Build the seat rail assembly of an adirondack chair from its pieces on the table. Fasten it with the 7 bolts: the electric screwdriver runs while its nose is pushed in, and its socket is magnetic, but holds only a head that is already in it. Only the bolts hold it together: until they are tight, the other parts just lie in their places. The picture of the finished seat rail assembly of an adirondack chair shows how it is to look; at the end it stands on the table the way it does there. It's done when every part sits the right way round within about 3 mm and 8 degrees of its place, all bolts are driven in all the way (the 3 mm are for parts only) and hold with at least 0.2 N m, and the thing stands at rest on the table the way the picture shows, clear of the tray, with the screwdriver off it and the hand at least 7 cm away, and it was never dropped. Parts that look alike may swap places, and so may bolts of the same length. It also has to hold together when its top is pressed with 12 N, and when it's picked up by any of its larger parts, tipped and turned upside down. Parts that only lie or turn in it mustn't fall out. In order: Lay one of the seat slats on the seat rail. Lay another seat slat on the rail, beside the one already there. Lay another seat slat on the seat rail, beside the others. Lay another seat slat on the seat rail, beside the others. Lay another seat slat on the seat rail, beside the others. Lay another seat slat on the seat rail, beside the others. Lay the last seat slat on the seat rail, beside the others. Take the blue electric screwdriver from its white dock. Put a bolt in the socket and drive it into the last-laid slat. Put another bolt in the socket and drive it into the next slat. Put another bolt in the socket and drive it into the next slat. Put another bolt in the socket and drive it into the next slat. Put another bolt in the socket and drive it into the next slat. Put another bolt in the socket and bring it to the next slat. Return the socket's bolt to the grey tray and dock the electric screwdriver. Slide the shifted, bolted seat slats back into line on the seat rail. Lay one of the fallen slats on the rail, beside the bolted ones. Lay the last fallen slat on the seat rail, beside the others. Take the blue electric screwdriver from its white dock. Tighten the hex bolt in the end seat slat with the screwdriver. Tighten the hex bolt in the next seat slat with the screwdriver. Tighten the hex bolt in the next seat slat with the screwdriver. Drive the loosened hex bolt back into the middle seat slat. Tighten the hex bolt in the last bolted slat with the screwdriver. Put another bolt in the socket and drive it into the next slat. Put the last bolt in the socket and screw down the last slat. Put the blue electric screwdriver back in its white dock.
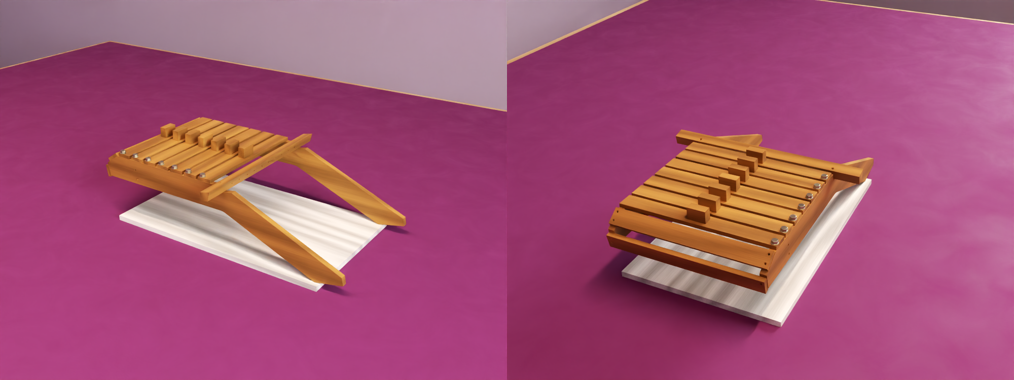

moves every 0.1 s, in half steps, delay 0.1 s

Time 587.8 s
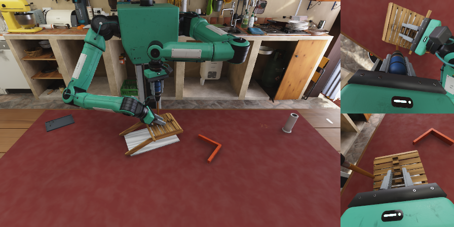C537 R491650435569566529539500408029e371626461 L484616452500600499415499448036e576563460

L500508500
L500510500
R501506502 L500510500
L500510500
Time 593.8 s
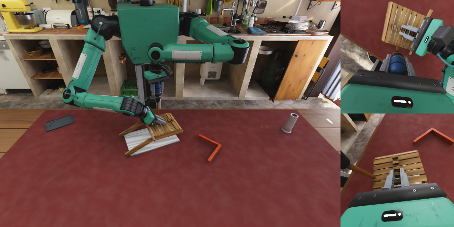C537 R492650436569566530539500408016e372626460 L484618452500600499415499448036e576564461

hold
hold
hold
hold
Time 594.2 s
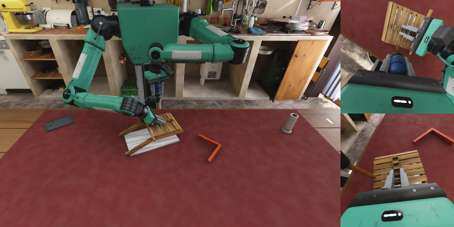C537 R492650436569566530539500408016e372626460 L484618452500600499415499448036e576564461

hold
hold
hold
hold
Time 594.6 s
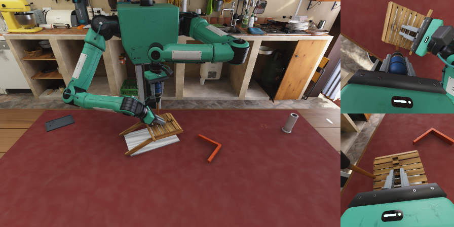C537 R492650436569566530539500408016e371626460 L484618452500600499415499448036e576564461

hold
hold
hold
hold
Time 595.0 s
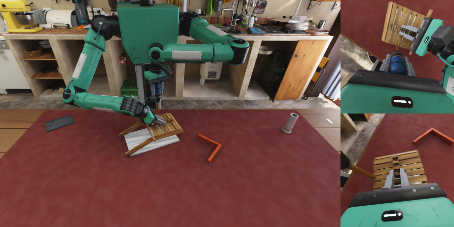C537 R492650436569566530539500408016e371626460 L484618452500600499415499448036e576564461

hold
hold
hold
hold
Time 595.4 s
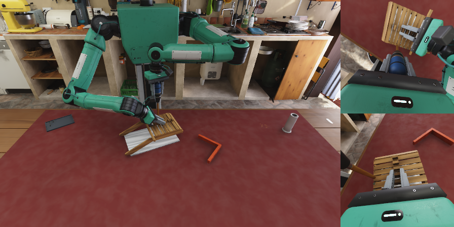C537 R492650436569566530539500408016e371626460 L484618452500600499415499448036e576564461

hold
hold
hold
hold
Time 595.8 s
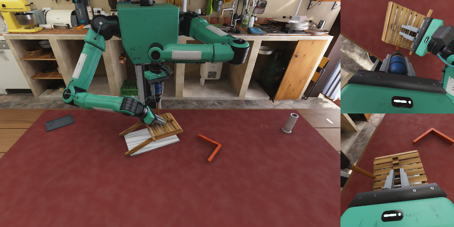C537 R492650436569566530539500408016e371626460 L484618452500600499415499448036e576564461

hold
hold
hold
hold
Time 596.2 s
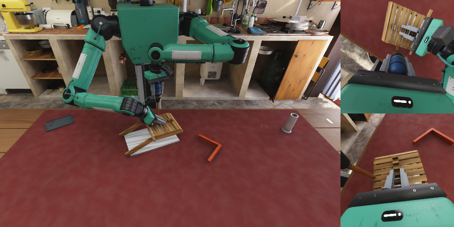C537 R492650436569566530539500408016e371626460 L484618452500600499415499448036e576564461

hold
hold
hold
hold
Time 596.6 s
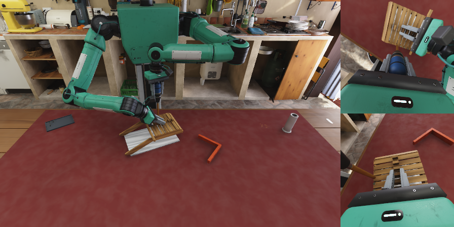C537 R492650436569566530539500408016e371626460 L484618452500600499415499448036e576564461

hold
hold
hold
hold
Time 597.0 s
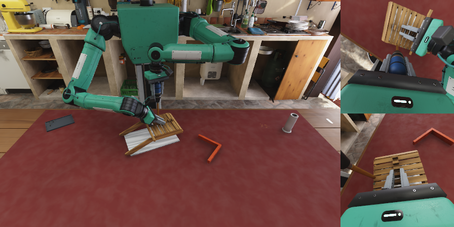C537 R492650436569566530539500408016e371626460 L484618452500600499415499448036e576564461

hold
hold
hold
hold
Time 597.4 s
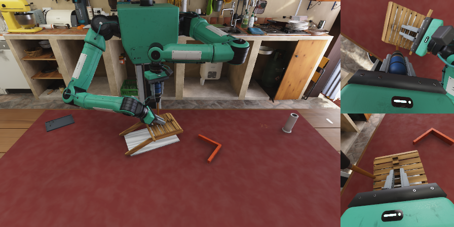C537 R492650436569566530539500408016e371626460 L484618452500600499415499448036e576564461

hold
R499512503499500503515
R499512503499500503513 L501508502
L501506502
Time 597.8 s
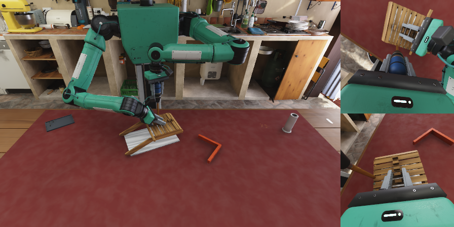C537 R492650436569566529539500408030e371626460 L484618452500600499415499448036e576564461

L500502500
L500496500
R501512502 L501492502
L501490502
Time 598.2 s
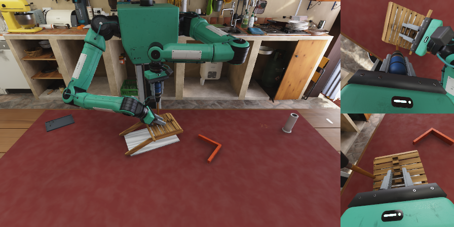C537 R492650435569566529539500408029e371626460 L484617452500600500415499448036e576564461

L501486502
R500510504 L501480502
L500476504
R498506505 L500472504
